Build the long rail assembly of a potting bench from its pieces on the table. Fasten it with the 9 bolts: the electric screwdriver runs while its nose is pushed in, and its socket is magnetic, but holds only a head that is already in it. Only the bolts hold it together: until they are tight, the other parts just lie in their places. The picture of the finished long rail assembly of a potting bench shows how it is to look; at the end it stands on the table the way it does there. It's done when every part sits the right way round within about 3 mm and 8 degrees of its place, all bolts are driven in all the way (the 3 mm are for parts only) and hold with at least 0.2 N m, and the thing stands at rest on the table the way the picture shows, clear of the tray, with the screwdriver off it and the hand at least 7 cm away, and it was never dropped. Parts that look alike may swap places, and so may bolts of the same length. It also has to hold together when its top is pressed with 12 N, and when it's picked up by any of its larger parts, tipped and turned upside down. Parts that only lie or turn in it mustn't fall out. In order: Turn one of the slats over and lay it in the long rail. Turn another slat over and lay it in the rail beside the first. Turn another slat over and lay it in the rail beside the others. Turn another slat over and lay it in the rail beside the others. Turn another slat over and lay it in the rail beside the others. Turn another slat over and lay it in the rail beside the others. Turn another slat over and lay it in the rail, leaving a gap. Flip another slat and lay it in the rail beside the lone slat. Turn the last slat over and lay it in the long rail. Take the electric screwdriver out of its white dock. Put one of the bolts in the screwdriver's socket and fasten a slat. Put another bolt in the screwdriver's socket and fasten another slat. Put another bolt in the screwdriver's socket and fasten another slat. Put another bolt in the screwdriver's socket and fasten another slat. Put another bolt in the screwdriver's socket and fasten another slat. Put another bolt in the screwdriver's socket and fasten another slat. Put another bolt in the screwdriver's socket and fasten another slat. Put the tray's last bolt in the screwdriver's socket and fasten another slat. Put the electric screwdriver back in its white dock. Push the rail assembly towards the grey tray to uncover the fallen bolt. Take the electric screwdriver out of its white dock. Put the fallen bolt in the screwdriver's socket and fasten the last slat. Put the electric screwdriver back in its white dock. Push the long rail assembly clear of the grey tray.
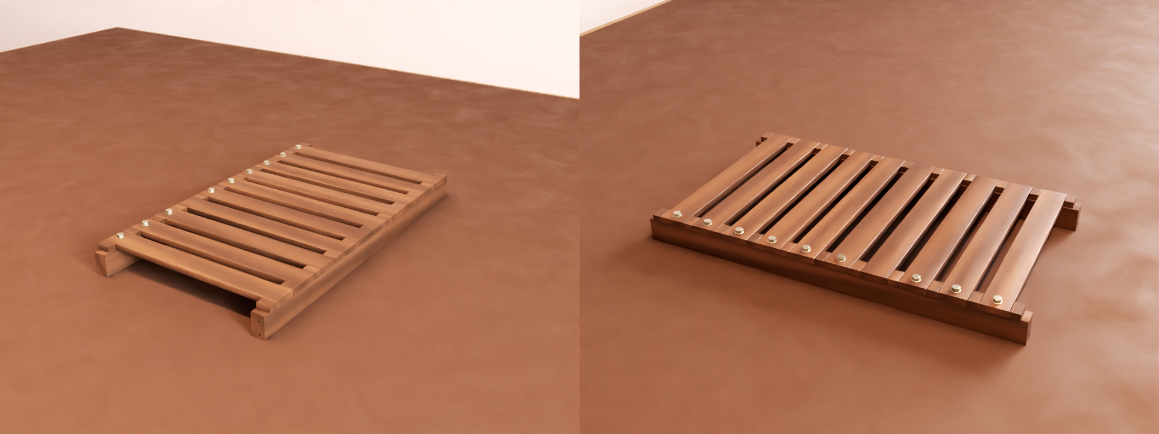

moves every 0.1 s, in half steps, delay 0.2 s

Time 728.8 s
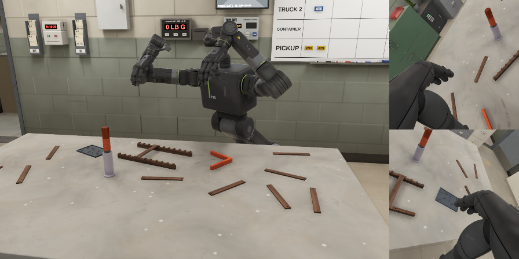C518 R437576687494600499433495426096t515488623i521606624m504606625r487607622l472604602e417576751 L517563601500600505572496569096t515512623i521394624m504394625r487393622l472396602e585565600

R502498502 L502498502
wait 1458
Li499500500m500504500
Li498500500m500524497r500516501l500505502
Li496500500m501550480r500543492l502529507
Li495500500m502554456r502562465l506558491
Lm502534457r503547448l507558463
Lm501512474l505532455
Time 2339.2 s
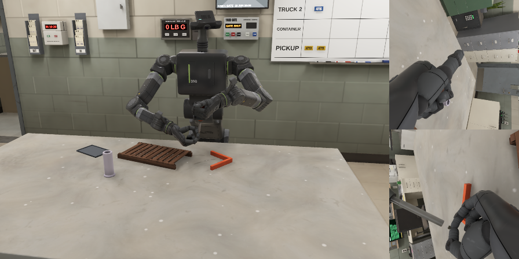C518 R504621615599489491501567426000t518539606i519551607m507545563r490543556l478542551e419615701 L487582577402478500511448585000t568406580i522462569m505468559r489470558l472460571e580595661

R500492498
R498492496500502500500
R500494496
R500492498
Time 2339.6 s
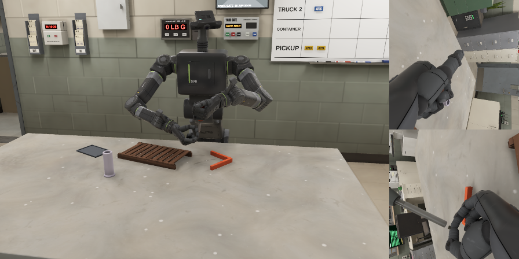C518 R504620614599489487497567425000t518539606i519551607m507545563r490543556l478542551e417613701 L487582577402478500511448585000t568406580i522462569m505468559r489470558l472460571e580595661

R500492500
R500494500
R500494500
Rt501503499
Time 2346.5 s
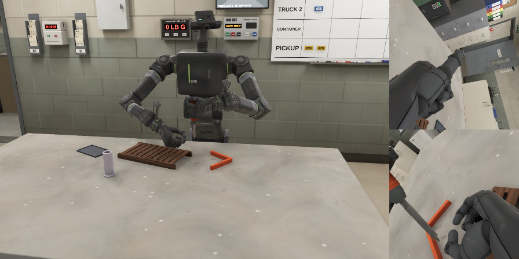C518 R487631617593536502492526404002t517534606i518559608m507543574r490541566l479539560e409609703 L479584602406477526532477592000t567406580i522462569m505468558r489470558l472460571e581609669

R480500502477488527500 L479498560477516503500
R478500501477488527500i499501500 L477500562479516504500
R478502501477490527500 L477498562479514504500
R480502502477490527500t500499501 L479498560479514506500
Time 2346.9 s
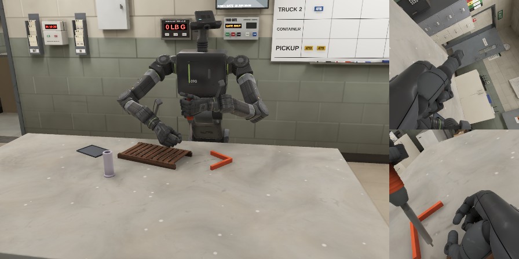C518 R481633617584554502497507400003t517533606i518560608m507543574r490541566l479539560e406606703 L475585614411480540543492590000t567406580i522462569m505468558r489470558l472460571e579615672

R482502502477488527500 L479500560479516506500
R481502504475488527500t500499500i500501500 L479504562479516504500
R481504504477488527500 L481504558479514504500
R481508504477488527500t500499500i500501500 L486516547484512502500e488516515
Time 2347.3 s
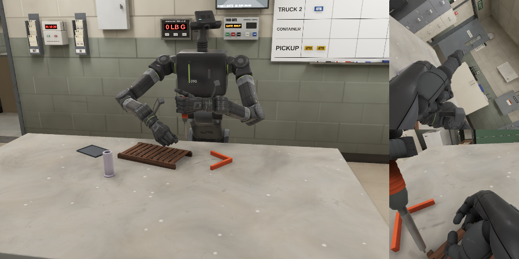C518 R475635616572570497506490401004t517533607i518561608m507543574r490541566l479539560e404603703 L471586627416483552552507585000t567406580i522462569m505468558r489470558l472460571e576620676

R479518504477488527500i500501500 L493532529488508501500
R483530504482492520500 L498540514494504499500
R492538503 L501532506496502502500
R500532502 L502520504
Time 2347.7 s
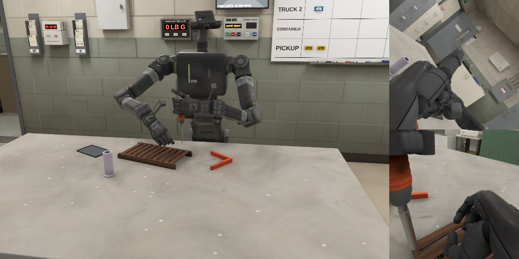C518 R469640616557582489518475405006t517532607i518562608m507543574r490541566l479539560e402603705 L468593635421488560558516580000t567406580i522462569m505468558r489470558l472460571e572625681

R502514500500500500500
hold
hold
hold
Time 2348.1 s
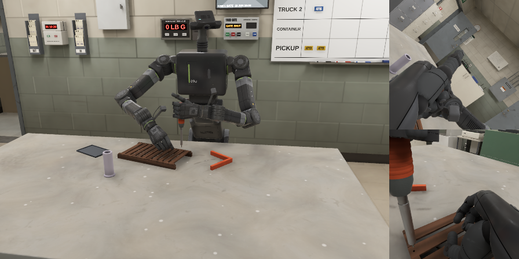C518 R469645616556582489519474405006t517532607i518563608m507543574r490541566l479539560e403605706 L468596635421488560558517580000t567406580i522462569m505468558r489470558l472460571e571626683

hold
hold
hold
hold
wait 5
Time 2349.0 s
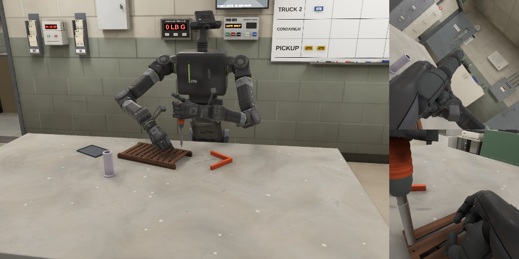C518 R469645616556582489519474405006t517532607i518563608m507543574r490541566l479539560e403605706 L468595636421488560558517580000t567406580i522462569m505468558r489470558l472460571e572626683

hold
hold
hold
hold
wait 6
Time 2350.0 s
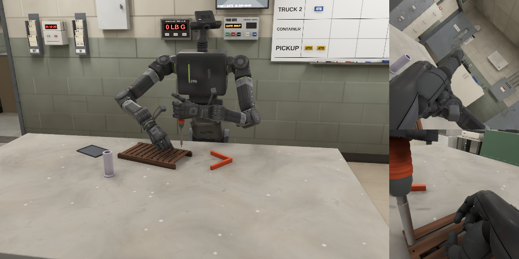C518 R469645616556582489519474405006t517532607i518563608m507543574r490541566l479539560e402605706 L468595636421488560558517580000t567406580i522462569m505468558r489470558l472460571e572626683

hold
hold
hold
hold
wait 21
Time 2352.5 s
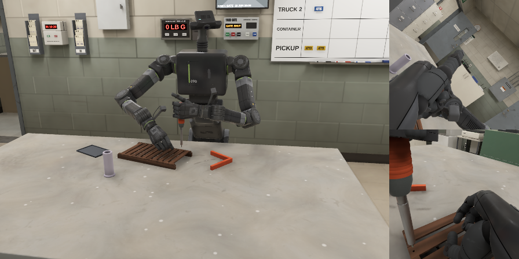C518 R469645616556582489519474405006t517532607i518563608m507543574r490541566l479539560e403605706 L468595636421488560558517580000t567406580i522462569m505468558r489470558l472460571e572626683

hold
hold
hold
hold
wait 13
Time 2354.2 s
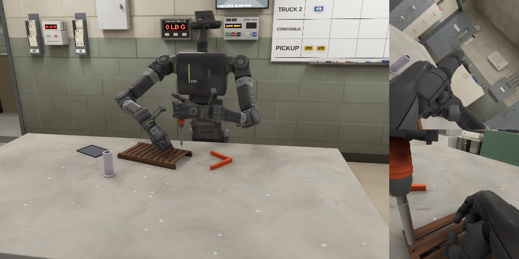C518 R469645616556582489519474405006t517532607i518563608m507543574r490541566l479539560e403605706 L468595636421488560558517580000t567406580i522462569m505468558r489470558l472460571e572626683

hold
hold
hold
hold
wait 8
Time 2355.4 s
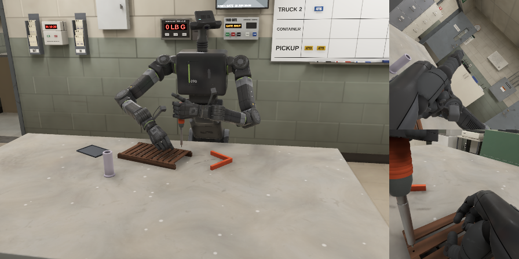C518 R469645616556582489519474405006t517532607i518563608m507543574r490541566l479539560e403605706 L468595636421488560558517580000t567406580i522462569m505468558r489470558l472460571e572626683

hold
hold
hold
hold
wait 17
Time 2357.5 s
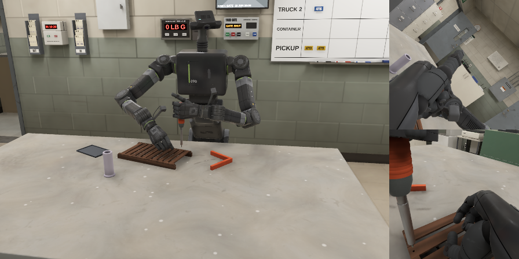C518 R469645616556582489519474405006t517532607i518563608m507543574r490541566l479539560e403605706 L468595636421488560558517580000t567406580i522462569m505468558r489470558l472460571e572626683

hold
hold
hold
hold
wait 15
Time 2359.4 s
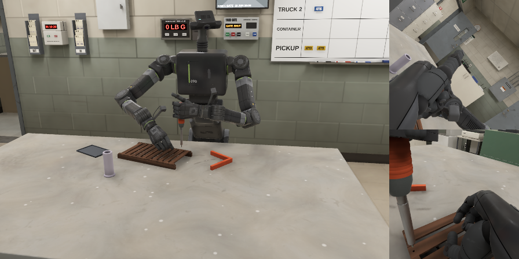C518 R469645616556582489519474405006t517532607i518563608m507543574r490541566l479539560e403605706 L468595636421488560558517580000t567406580i522462569m505468558r489470558l472460571e572626683

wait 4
L502498502
L502504502
L504510502
L504512502
L502510502
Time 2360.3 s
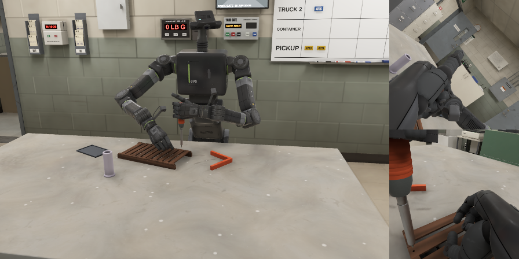C518 R469645616556582489519474405006t517532607i518563608m507543574r490541566l479539560e403605706 L468596636421488560558517580000t567406580i522462569m505468558r489470558l472460571e571626683

L500508502
L502506502
L502504502
L502504500
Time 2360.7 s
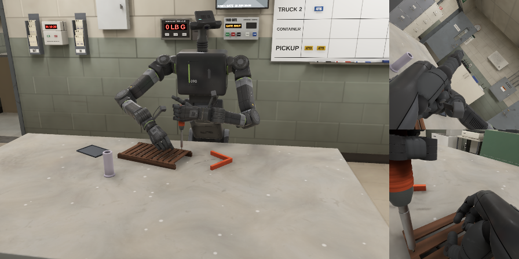C518 R469645616556582489519474405006t517532607i518563608m507543574r490541566l479539560e403605706 L468599636421487560558517580000t567406580i522462569m505468558r489470558l472460571e571628684

L504502500
hold
L504500500
L504498502
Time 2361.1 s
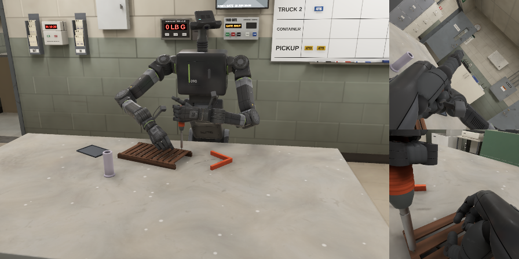C518 R469645616556582488519474405006t517532607i518563608m507543574r490541566l479539560e403605706 L468599636421488560558518580000t567406580i522462569m505468558r489470558l472460571e571628684

L502498504
hold
L498496504
L498496502
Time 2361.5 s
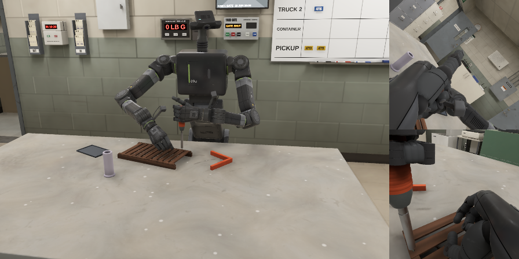C518 R469645616556582489519474405006t517532607i518563608m507543574r490541566l479539560e403605706 L469600636421488560558517580000t567406580i522462569m505468558r489470558l472460571e571628684

L498498500
R502498502 L500498498l500500498
L504498498
hold
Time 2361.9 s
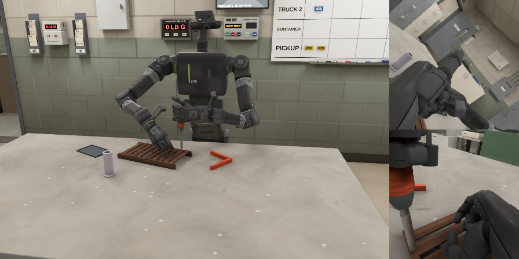C518 R469645616556582489519474405006t517532607i518563608m507543574r490541566l479539560e403605706 L468600636421488560558517580000t567406580i522462569m505468558r489470558l472460571e571628684

L504498502
L502500504
hold
hold
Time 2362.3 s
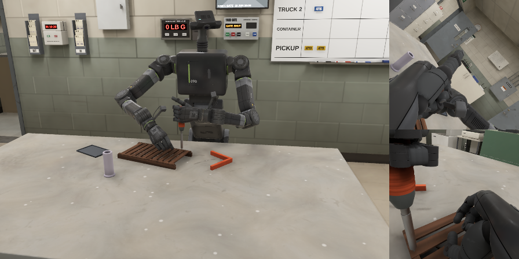C518 R469645616556582489519474405006t517532607i518563608m507543574r490541566l479539560e403605706 L468600635421488560558517580000t567406580i522462569m505468558r489470558l472460571e571628684

L502498502
hold
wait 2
Le453522527
hold
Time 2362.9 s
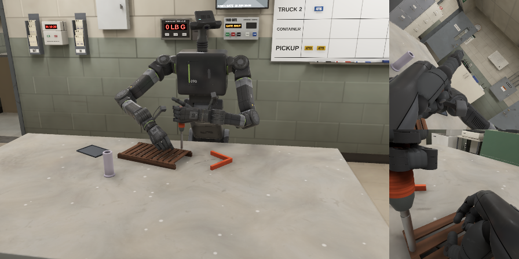C518 R469645616556582489519474405006t517532607i518563608m507543574r490541566l479539560e403605706 L468600636421488560558517580000t567406580i522462569m505468558r489470558l472460571e571628685

hold
hold
hold
Li500499498m500498500r500498500
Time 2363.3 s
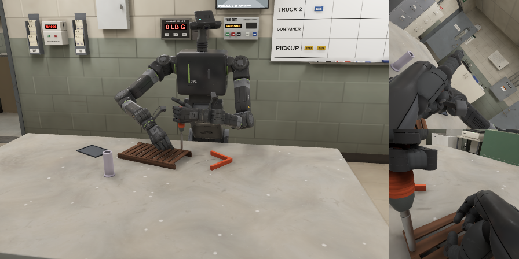C518 R469645616556582489519474405006t517532607i518563608m507543574r490541566l479539560e402605706 L468600636421488560558517580000t567406580i522462569m505468558r489470558l472460571e565631688

L502502502
L502506502i500498495m500496497r500498496
L502506502
L502508502
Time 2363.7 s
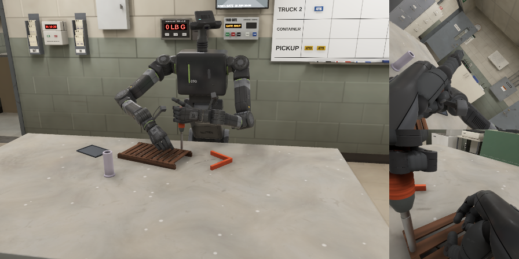C518 R469645616556582489519474405006t517532607i518563608m507543574r490541566l479539560e402605706 L468601636421488560558517580000t567406580i522462570m505468559r489469559l472460571e565631688

hold
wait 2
L502506500
hold
hold
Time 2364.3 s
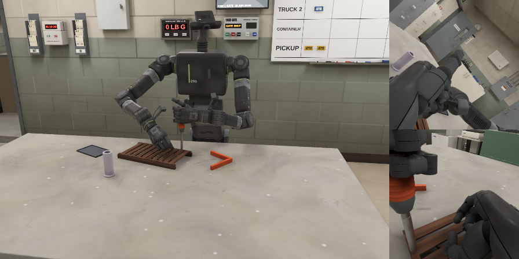C518 R469645616556582489519474405006t517532607i518563608m507543574r490541566l479539560e403605706 L468602636421488560558518580000t567406580i522462569m505468558r489470558l472460571e565631688

L502506500
hold
hold
hold
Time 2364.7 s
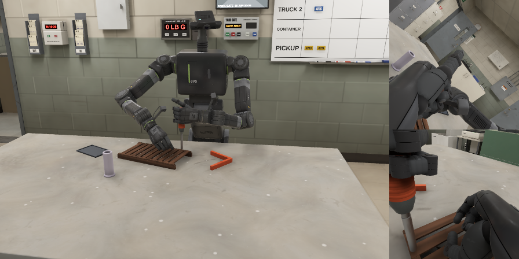C518 R469645616556582489519474405006t517532607i518563608m507543574r490541566l479539560e403605706 L468602636421488560558518580000t567406580i522462569m505468558r489470558l472460571e564631688

hold
hold
L504508502
hold
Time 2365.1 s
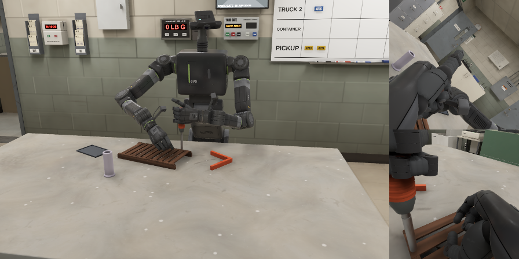C518 R469645616556582489519474405006t517532607i518563608m507543574r490541566l479539560e403605706 L468602636421488560558518580000t567406580i522462569m505468558r489470558l472460571e564631688

L502506500
hold
L502506500
hold
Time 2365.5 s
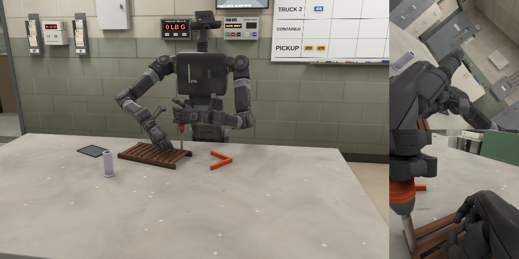C518 R469645616556582488519474405006t517532607i518563608m507543574r490541566l479539560e403605706 L468602636421488560558518580000t567406580i522462569m505468558r489470558l472460571e564631688

hold
hold
hold
L502508500
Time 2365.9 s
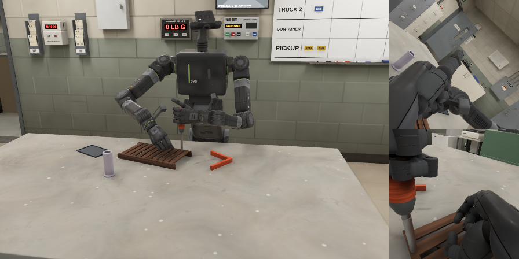C518 R469645616556582489519474405006t517532607i518563608m507543574r490541566l479539560e403605706 L468602636421488560558518580000t567406580i522462569m505468558r489470558l472460571e564631688

hold
hold
hold
hold
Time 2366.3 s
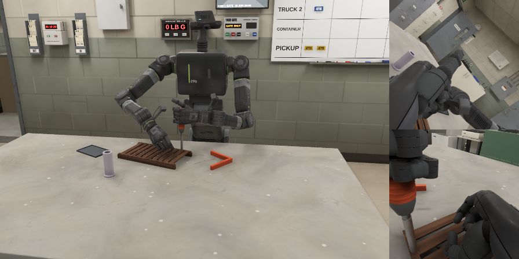C518 R469645616556582488519474405006t517532607i518563608m507543574r490541566l479539560e403605706 L468602636421488560558518580000t567406580i522462569m505468558r489470558l472460571e564631688

hold
hold
L504508502
hold
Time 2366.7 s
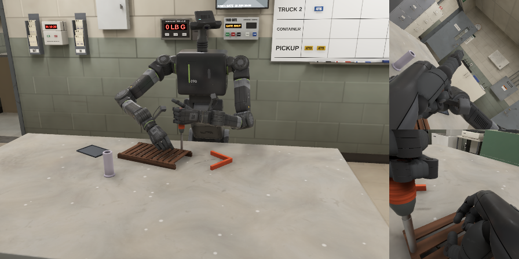C518 R469645616556582488519474405006t517532607i518563608m507543574r490541566l479539560e403605706 L468602636421488560558518580000t567406580i522462569m505468558r489470558l472460571e564631688

hold
L502506500
hold
hold
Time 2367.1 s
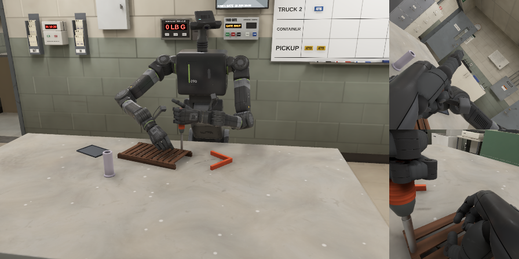C518 R469645616556582488519474405006t517532607i518563608m507543574r490541566l479539560e403605706 L468603636421488560558518580000t567406580i522462569m505468558r489470558l472460571e564631689

hold
hold
hold
hold
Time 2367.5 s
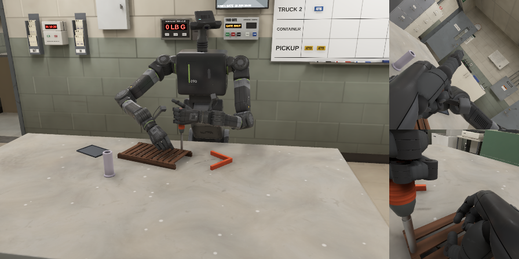C518 R469645616556582488519474405006t517532607i518563608m507543574r490541566l479539560e403605706 L468603636421488560558518580000t567406580i522462569m505468558r489470558l472460571e564631689

hold
hold
Le455514527
L504508500
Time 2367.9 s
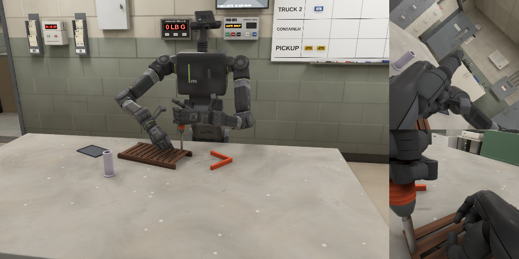C518 R469645616556582488519474405006t517532607i518563608m507543574r490541566l479539560e403605706 L468603636421488560558518580000t567406580i522462569m505468558r489470558l472460571e564631689

L502508502
hold
L502506500
hold
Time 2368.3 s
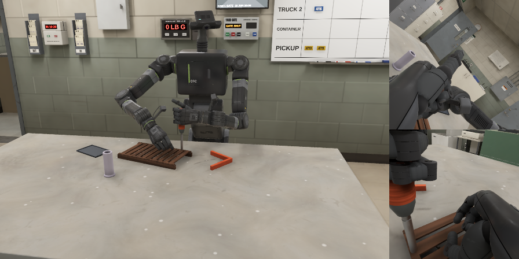C518 R469645616556582488519474405006t517532607i518563608m507543574r490541566l479539560e403605706 L468603636421488560558518580000t567406580i522462569m505468558r489470558l472460571e559633692

hold
hold
hold
hold
